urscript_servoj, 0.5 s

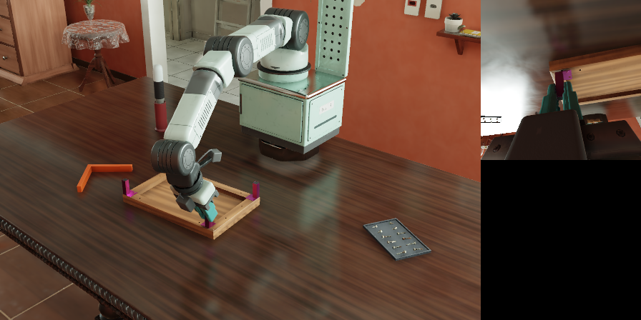R joints -15 81 7 40 -1 88 12, 528 151 70, -48 -5 -87, 9 -100 0, 12. Camera 1365 983 815, -67 -58 -46, -65 76 0
servoj([-0.2540, 1.4174, 0.1141, 0.6968, -0.0096, 1.5289, 0.2135])
rq_move(223)

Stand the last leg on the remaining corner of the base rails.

servoj([-0.2650, 1.4082, 0.1165, 0.7310, -0.0058, 1.5026, 0.2262])
rq_move(255)
